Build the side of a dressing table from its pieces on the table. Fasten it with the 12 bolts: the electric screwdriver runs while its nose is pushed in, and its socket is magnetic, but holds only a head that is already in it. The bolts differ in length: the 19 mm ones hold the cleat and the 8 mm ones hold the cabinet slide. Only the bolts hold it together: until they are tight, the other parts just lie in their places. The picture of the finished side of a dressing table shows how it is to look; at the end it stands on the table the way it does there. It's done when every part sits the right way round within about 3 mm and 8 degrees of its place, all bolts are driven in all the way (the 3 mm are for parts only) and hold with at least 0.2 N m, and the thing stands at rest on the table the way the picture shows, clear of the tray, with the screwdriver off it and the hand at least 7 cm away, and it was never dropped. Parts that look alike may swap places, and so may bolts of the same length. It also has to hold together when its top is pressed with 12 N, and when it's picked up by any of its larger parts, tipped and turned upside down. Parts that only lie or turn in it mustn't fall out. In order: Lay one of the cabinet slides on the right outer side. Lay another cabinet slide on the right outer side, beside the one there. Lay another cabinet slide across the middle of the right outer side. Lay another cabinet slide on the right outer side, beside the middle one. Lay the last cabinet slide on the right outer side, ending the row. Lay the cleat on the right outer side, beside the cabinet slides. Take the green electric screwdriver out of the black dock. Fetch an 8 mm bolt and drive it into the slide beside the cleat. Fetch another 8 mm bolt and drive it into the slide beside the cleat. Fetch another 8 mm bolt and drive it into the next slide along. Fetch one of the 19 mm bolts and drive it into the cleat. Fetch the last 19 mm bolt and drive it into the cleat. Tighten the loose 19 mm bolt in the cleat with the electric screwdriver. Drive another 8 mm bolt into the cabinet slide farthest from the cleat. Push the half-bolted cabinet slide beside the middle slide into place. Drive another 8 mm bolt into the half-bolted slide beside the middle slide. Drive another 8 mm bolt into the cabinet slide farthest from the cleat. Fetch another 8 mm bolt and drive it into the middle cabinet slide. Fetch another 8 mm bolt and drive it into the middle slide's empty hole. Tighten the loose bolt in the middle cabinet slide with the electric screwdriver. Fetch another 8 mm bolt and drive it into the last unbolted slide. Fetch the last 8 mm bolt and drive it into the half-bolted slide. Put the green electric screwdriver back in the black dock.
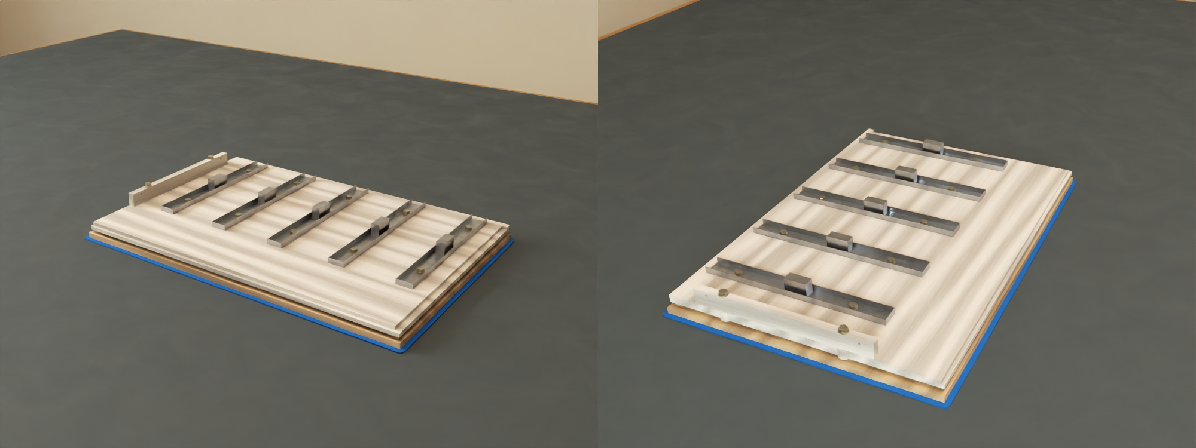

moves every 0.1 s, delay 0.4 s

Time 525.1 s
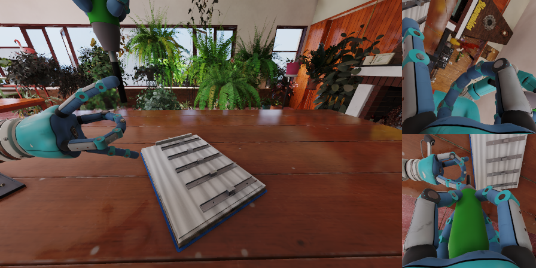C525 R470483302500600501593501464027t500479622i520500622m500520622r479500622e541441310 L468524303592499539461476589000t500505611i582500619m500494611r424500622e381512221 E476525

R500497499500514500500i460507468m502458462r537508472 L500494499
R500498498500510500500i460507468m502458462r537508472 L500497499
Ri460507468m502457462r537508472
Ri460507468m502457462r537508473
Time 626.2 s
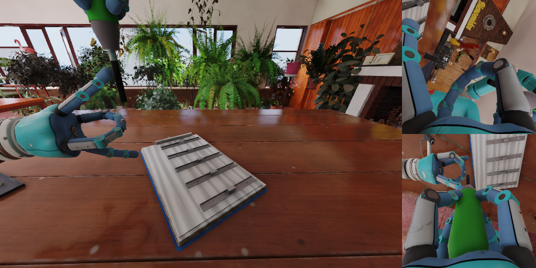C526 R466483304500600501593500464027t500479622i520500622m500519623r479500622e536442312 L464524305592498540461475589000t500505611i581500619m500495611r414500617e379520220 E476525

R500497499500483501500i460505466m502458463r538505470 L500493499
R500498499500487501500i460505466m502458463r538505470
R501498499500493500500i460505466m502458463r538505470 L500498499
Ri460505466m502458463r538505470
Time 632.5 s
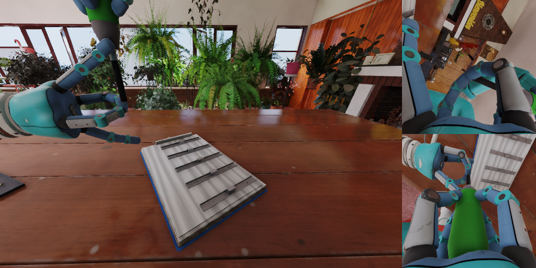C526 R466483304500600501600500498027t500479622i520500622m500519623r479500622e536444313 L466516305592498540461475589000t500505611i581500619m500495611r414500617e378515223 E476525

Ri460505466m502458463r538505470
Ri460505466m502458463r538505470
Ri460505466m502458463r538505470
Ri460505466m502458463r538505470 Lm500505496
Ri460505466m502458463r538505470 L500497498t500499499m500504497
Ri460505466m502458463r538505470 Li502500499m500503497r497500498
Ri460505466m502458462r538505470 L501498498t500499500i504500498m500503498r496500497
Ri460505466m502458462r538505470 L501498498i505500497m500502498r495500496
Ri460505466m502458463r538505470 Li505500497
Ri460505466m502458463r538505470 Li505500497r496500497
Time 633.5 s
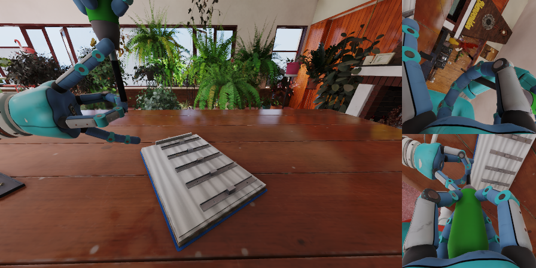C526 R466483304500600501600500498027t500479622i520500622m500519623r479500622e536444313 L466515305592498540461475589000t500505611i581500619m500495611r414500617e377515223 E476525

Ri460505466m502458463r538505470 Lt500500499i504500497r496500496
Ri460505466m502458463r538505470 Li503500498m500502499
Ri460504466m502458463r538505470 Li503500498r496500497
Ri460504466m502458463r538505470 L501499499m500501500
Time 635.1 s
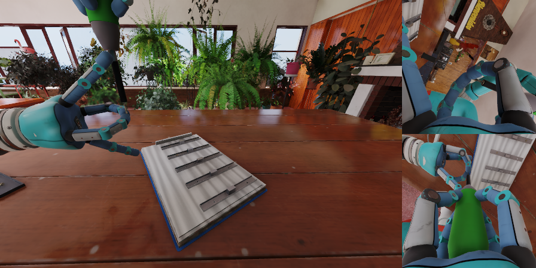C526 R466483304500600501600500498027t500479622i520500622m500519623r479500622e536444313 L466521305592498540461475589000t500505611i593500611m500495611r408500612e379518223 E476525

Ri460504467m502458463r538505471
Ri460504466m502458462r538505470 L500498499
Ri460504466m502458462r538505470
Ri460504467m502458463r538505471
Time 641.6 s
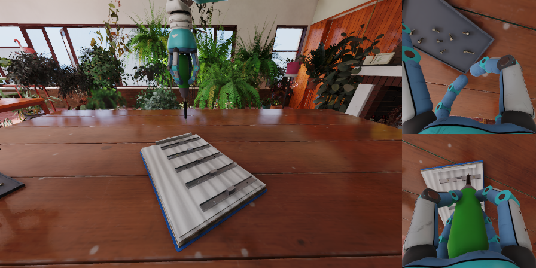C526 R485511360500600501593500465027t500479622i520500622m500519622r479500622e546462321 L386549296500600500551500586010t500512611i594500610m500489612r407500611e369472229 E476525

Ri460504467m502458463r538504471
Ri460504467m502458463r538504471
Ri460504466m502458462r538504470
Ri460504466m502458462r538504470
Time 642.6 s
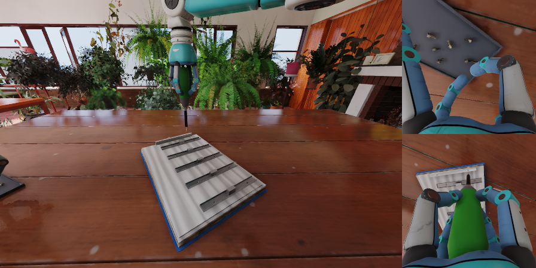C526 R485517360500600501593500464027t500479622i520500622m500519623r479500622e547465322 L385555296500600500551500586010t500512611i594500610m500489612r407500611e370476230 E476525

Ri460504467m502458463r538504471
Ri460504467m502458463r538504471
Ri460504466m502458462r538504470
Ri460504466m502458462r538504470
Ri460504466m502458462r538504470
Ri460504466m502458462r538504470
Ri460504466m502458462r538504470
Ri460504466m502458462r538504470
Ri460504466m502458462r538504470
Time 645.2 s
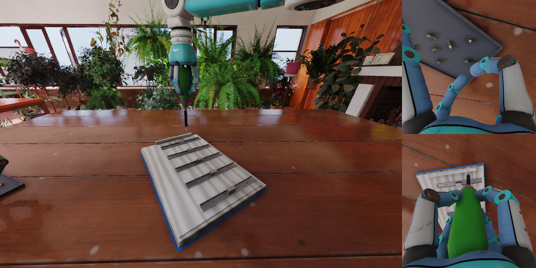C526 R485517360500600501593500464027t500479622i520500622m500519622r479500622e547465322 L385555296500600500551500586010t500512611i594500610m500489612r407500611e370476230 E476525

Ri460504466m502458462r538504470
Ri460504466m502458462r538504470
Ri460504466m502458462r538504470
Ri460504466m502458462r538504470
Ri460504466m502458462r538504470
Ri460504466m502458462r538504470
Ri460504466m502458462r538504470
Ri460504466m502458462r538504470
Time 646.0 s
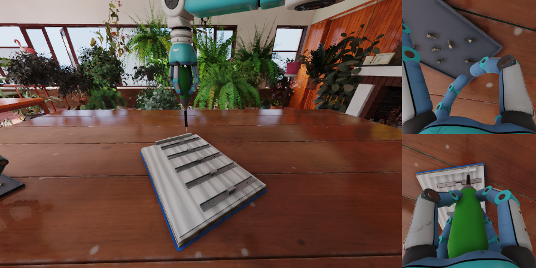C526 R485517360500600501593500464027t500479622i520500622m500519622r479500622e547465322 L385555296500600500551500586010t500512611i594500610m500489612r407500611e370476230 E476525

Ri460504466m502458462r538504470
Ri460504466m502458462r538504470
Ri460504466m502458462r538504470
Ri460504466m502458462r538504470
Ri460504466m502458462r538504470
Ri460504466m502458462r538504470
Ri460504466m502458462r538504470
Ri460504466m502458462r538504470
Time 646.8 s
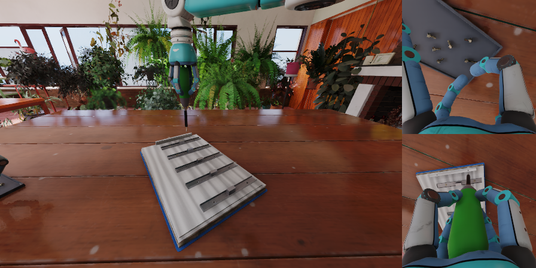C526 R485517360500600501593500464027t500479622i520500622m500519622r479500622e547465322 L385555296500600500551500586010t500512611i594500610m500489612r407500611e370476230 E476525

Ri460504466m502458462r538504470
Ri460504466m502458462r538504470
Ri460504466m502458462r538504470
Ri460504466m502458462r538504470
Ri460504466m502458462r538504470
Ri460504466m502458462r538504470
Ri460504466m502458462r538504470
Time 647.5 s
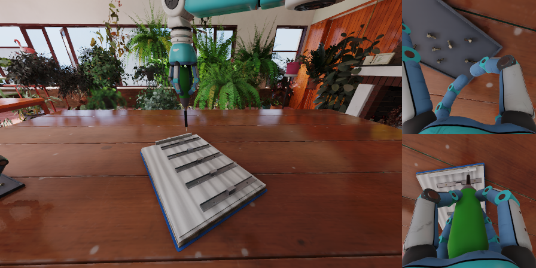C526 R485517360500600501593500464027t500479622i520500622m500519622r479500622e547465322 L385555296500600500551500586010t500512611i594500610m500489612r407500611e370476230 E476525

Ri460504466m502458462r538504470
Ri460504466m502458462r538504470
Ri460504466m502458462r538504470
Ri460504466m502458462r538504470
Ri460504466m502458462r538504470
Ri460504466m502458462r538504470
Ri460504466m502458462r538504470
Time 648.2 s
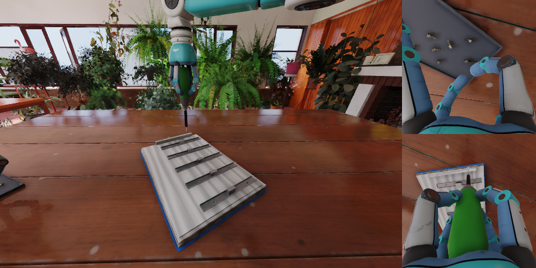C526 R485517360500600501593500464027t500479622i520500622m500519622r479500622e547465322 L385555296500600500551500586010t500512611i594500610m500489612r407500611e370476230 E476525

Ri460504466m502458462r538504470
Ri460504466m502458462r538504470
Ri460504466m502458462r538504470
Ri460504467m502458462r538504471
Ri460504467m502458462r538504471
Ri460504466m502458462r538504470
Ri460504466m502458462r538504470
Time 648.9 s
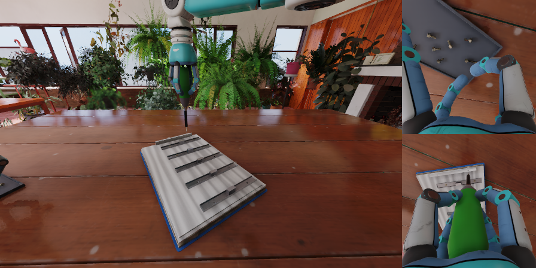C526 R485517360500600501593500464027t500479622i520500622m500519622r479500622e547465322 L385555296500600500551500586010t500512611i594500610m500489612r407500611e370476230 E476525

Ri460504466m502458462r538504470
Ri460504467m502458462r538504471
Ri460504467m502458462r538504471
Ri460504466m502458462r538504470
Ri460504466m502458462r538504470
Ri460504467m502458462r538504471
R500500500i460504467m502458462r538504471 L499502499
R498503503i460504467m502458462r538504471 L498508500
R498504503i460504467m502458462r538504471 L498512501
R499504501i460504467m502458462r538504471 L498511501
R501502500i460504467m502458462r538504471 L499509500
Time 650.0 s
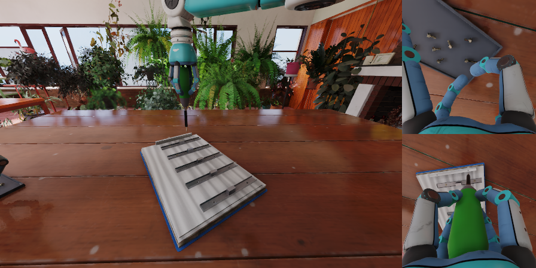C526 R485517360500600501593500464027t500479622i520500622m500519622r479500622e547465322 L385555296500600500551500586010t500512611i594500610m500489612r407500611e370476230 E476525

R501499499i460504467m502458462r538504471 L500508499
Ri460504467m502458462r538504471 L500505499
Ri460504467m502458462r538504471
Ri460504467m502458462r538504471 Lm500499500
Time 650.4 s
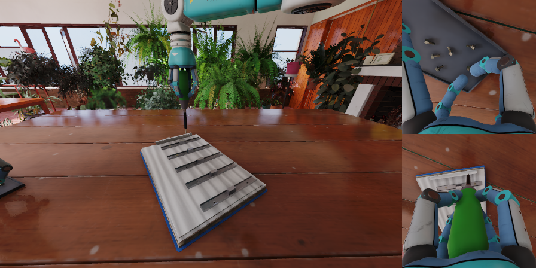C526 R484519361500600501593500464027t500479622i520500622m500519622r479500622e545467321 L385560297500600500551500586010t500512611i594500610m500489612r407500611e371479231 E476525

Ri460504467m502458462r538504471
Ri460504467m502458462r538504471
Ri460504467m502458462r538504471
Ri460504467m502458462r538504471 Lm500499500
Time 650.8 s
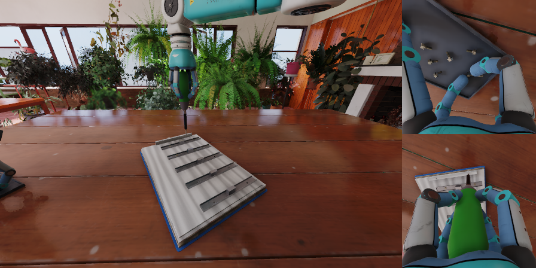C526 R484520361500600501593500464027t500479622i520500622m500519622r479500622e545467321 L384563297500600500551500586010t500512611i594500610m500489611r407500611e371480232 E476525

Ri460504467m502458462r538504471
Ri460504467m502458462r538504471
Ri460504467m502458462r538504471
Ri460504467m502458462r538504471 Lt500501500
R500499499i460504467m502458462r538504471
R500500499i460503467m502458462r538504471
R501501499i460503467m502458462r538504471
Ri460503467m502458462r538504471
Ri460503467m502458462r538504471 Lt500500501m500500501
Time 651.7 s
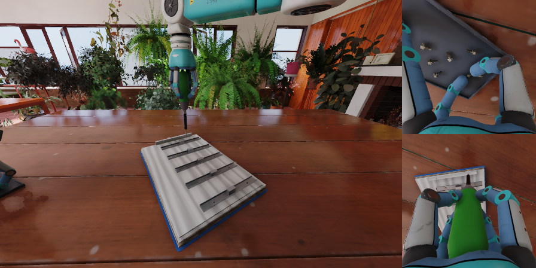C526 R484520361500600501593500464027t500479622i520500622m500519622r479500622e545467321 L384563297500600500551500586011t500512611i594500610m500488611r407500611e371480231 E476525

Ri460503467m502458462r538504471
Ri460503467m502458462r538504471
R500497499i460503467m502458462r538504471
Ri460503467m502458462r538504471
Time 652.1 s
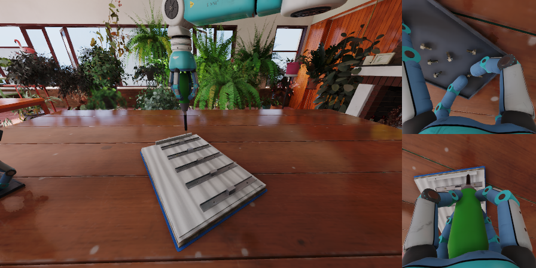C526 R485521361500600501593500464027t500479622i520500622m500519622r479500622e545468322 L384563297500600500551500586011t500512611i594500610m500488611r407500611e371480231 E476525

Ri460503467m502458462r538504471
Ri460503467m502458462r538504471
Ri460503467m502458462r538504471
Ri460503467m502458462r538504471
Ri460503467m502458462r538504471
Ri460503467m502458462r538504471
Ri460503467m502458462r538504471
Ri460503467m502458462r538504471
Ri460503467m502458462r538504471 Lm500500499
Ri460503467m502458462r538504470
Ri460503467m502458462r538504470
Ri460503467m502458462r538504471 Lm500500501
Ri460503467m502458462r538504471 Lm500500501
Ri460503467m502458462r538504471
R500498499i460503467m502458462r538504470
R500500498i460503467m502458462r538504470
R500501498i460503467m502458462r538504470
R501501499i460503467m502458462r538504471
R501501499i460503467m502458462r538504471
R501500499i460503467m502458462r538504470
R500499499i460503467m502458462r538504470
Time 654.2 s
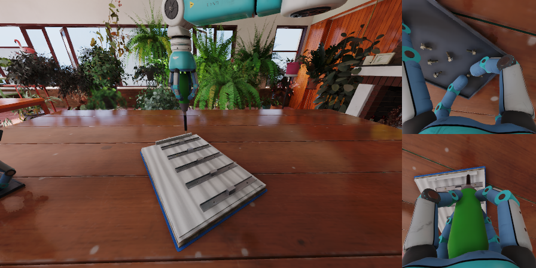C526 R484521361500600501593500464027t500479622i520500622m500519622r479500622e545468322 L384563297500600500551500586011t500512611i594500610m500488611r407500611e371480231 E476525

Ri460503467m502458462r538504470 Lt500500499
Ri460503467m502458462r538504470
Ri460503467m502458462r538504470
Ri460503467m502458462r538504470 Lt500500501
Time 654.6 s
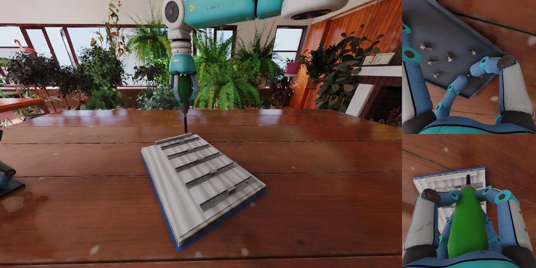C526 R485523361500600501593500464027t500479622i520500622m500519622r479500622e546468322 L384563297500600500551500586011t500512611i594500610m500488611r407500611e371480231 E476525

Ri460503467m502458462r538504470 Lt500500501
Ri460503467m502458462r538504470 Lm500499500
Ri460503467m502458462r538504470
Ri460503467m502458462r538504470
Ri460503467m502458462r538503470
R501498499i460503467m502458462r538503470
R501500499i460503467m502458462r538503470
R500502499i460503467m502458462r538503470 Lt500501500
R500503499i460503467m502458463r538503471
R500504499i460503467m502458463r538503471
Ri460503467m502458463r538503471
R501503499i460503467m502458463r538503471
Ri460503467m502458463r538503471 Lm500501500
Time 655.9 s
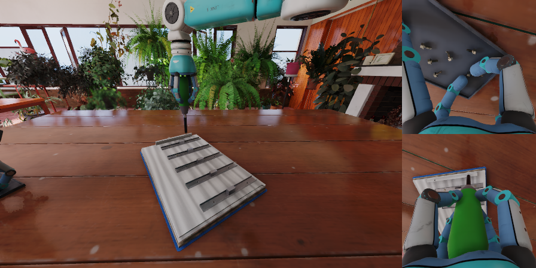C526 R484523361500600502593500464027t500479622i520500622m500519622r479500622e546469322 L384563297500600500551500586011t500512611i594500610m500488611r406500611e371480232 E476525

Ri460503467m502458463r538503471
Ri460503467m502458463r538503471
Ri460503467m502458463r538503471
Ri460503467m502458463r538503471
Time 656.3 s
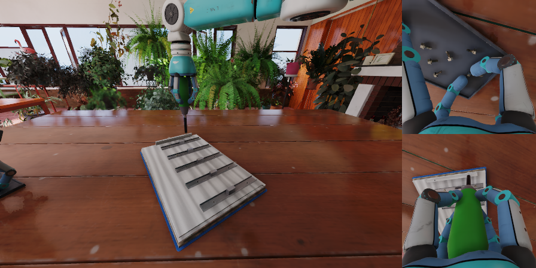C526 R484524361500600502593500464027t500479622i520500622m500519622r479500622e545469322 L384563297500600500551500586012t500512611i594500610m500488611r406500611e371480232 E476525

Ri460503467m502458463r538503471 L500499499
Ri460503467m502458463r538503471 L499498497m500499500
Ri460503467m502458463r538503471 L497497494t500501500m500498500
Ri460503467m502458463r538503471 L495497492
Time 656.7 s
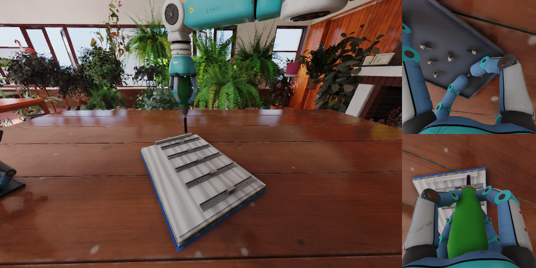C526 R484524361500600502593500464027t500479622i520500622m500519622r479500622e545469322 L384563297500600500551500586011t500512611i594500610m500489611r406500611e371480232 E476525

Ri460503467m502458463r538503471 L496496492t500501500
Ri460503467m502458463r538503471 L499491495
Ri460503467m502458463r538503471 L501485498
Ri460503467m502458463r538503471 L503482498
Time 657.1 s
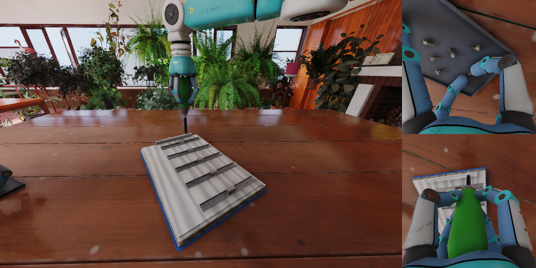C526 R484524361500600502593500464027t500479622i520500622m500519622r479500622e545469322 L383563295500600500551500586012t500513611i594500610m500488611r406500611e370480231 E476525

Ri460503467m502458463r538503471 L503484497
Ri460503467m502458463r538503471 L502490498
Ri460503467m502458463r538503471
Ri460503467m502458463r538503471
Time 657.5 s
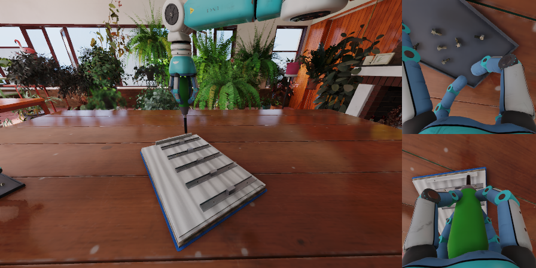C526 R484524361500600502593500464027t500479622i520500622m500519622r479500622e546469322 L383558293500600500551500586014t500514611i594500610m500487611r406500611e368477228 E476525

Ri460503467m502458463r538503471
Ri460503467m502458463r538503471
Ri460503467m502458463r538503471
Ri460503467m502458463r538503471
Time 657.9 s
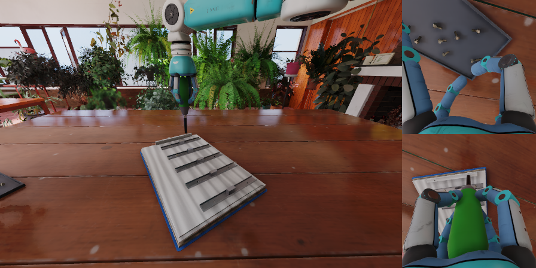C526 R484524361500600502593500464027t500479622i520500622m500519622r479500622e545469322 L384555293500600500551500586014t500514611i594500610m500487611r406500611e368475227 E476525

Ri460503467m502458463r538503471
Ri460503467m502458463r538503471
Ri460503467m502458463r538503471
Ri460503467m502458463r538503471
Ri460503467m502458463r538503471
Ri460503467m502458462r538503470
Ri460503467m502458462r538503470
Ri460503467m502458463r538503471
Ri460503467m502458463r538503471
Ri460503467m502458463r538503471
Ri460503467m502458463r538503471
Ri460503467m502458463r538503471
Ri460503467m502458463r538503471
Ri460503467m502458463r538503471
Ri460503467m502458463r538503471
Ri460503467m502458463r538503471
Ri460503467m502458463r538503471
Ri460503467m502458463r538503471
Ri460503467m502458463r538503471
Ri460503467m502458463r538503471
Ri460503467m502458463r538503471
Ri460503467m502458463r538503471
Ri460503467m502458463r538503471
Ri460503467m502458463r538503471
Ri460503467m502458463r538503471
Ri460503467m502458463r538503471
Ri460503467m502458463r538503471
Ri460503467m502458463r538503471
Ri460503467m502458463r538503471
Ri460503467m502458463r538503471
Ri460503467m502458462r538503470
Ri460503467m502458462r538503470
Ri460503467m502458463r538503471
Ri460503467m502458463r538503470
Ri460503467m502458463r538503471
Ri460503467m502458463r538503471
Ri460503467m502458463r538503471
Ri460503467m502458462r538503470
Ri460503467m502458462r538503470
Ri460503467m502458463r538503471
R501503499t501531479i460503467m502458463r538503470
Ri460503467m502458463r538503471
Ri460503467m502458463r538503471
Ri460503467m502458463r538503470
Ri460503467m502458463r538503470
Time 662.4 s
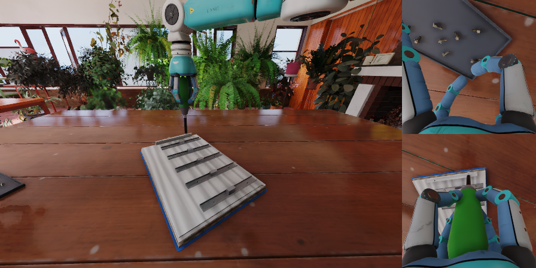C526 R484524361500600502593500464027t500479622i520500622m500519622r479500622e546469322 L384555293500600500551500586014t500514611i594500610m500487611r406500611e368475227 E476525

Ri460503467m502458463r538503470
Ri460503467m502458463r538503471
Ri460503467m502458463r538503471
Ri460503467m502458463r538503471
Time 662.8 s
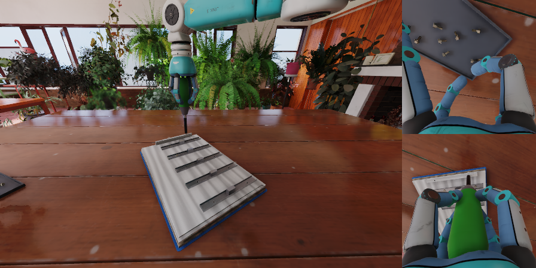C526 R484524361500600502593500464027t500479622i520500622m500519622r479500622e546469322 L384555293500600500551500586014t500514611i594500610m500487611r406500611e368475227 E476525

Ri460503467m502458463r538503470
Ri460503467m502458463r538503470
Ri460503467m502458463r538503471
Ri460503467m502458463r538503471
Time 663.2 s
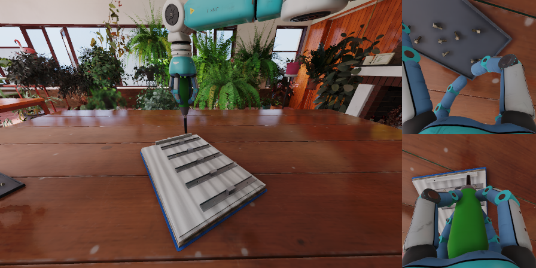C526 R484524361500600502593500464027t500479622i520500622m500519622r479500622e546469322 L384555293500600500551500586014t500514611i594500610m500487611r406500611e368475227 E476525

Ri460503467m502458463r538503471
Ri460503467m502458463r538503471
Ri460503467m502458463r538503471
Ri460503467m502458463r538503471
